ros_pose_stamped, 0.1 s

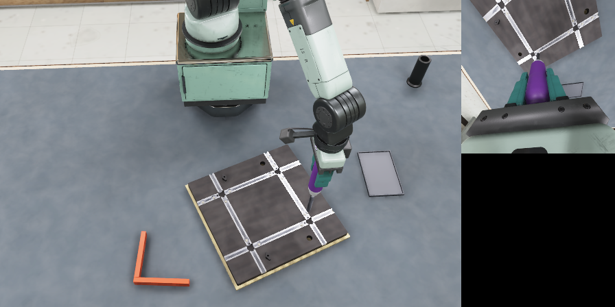R 450 199 209, 0 0 -100, -100 -4 0, 34. Camera 1001 -31 1071, -58 3 -81, 5 100 0
pose: {position: {x: 0.4500, y: 0.1989, z: 0.2087}, orientation: {x: 0.721, y: -0.693, z: 0.000, w: 0.002}}
gripper: {position: 0.0342}

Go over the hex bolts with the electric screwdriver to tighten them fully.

pose: {position: {x: 0.4497, y: 0.1989, z: 0.2099}, orientation: {x: 0.721, y: -0.693, z: 0.001, w: 0.001}}
gripper: {position: 0.0245}
